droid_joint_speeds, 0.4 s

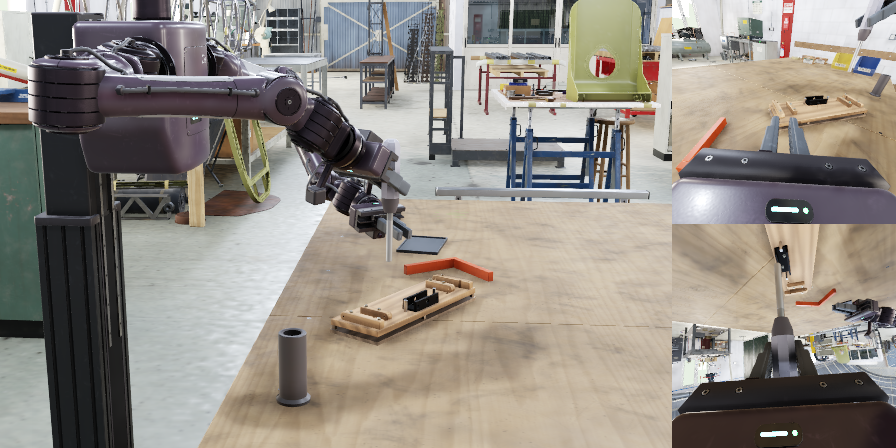R joints 77 88 -80 123 -31 11 80, 511 -207 1013, 54 64 -54, -76 64 0, 29. L joints 67 62 -118 103 30 14 -114, 519 113 857, 58 -80 -19, -81 -59 0, 13. Torso joints 688. Base. Camera 559 -1590 1265, -10 97 -22, 99 10 0

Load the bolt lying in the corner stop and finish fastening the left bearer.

[0.01, -0.02, 0.01, 0.01, -0.02, -0.03, 0.02, 1.00, -0.01, 0.01, 0.00, -0.01, 0.01, 0.03, 0.01, 0.88, 0.000, 0.001, -0.074, 0.004]
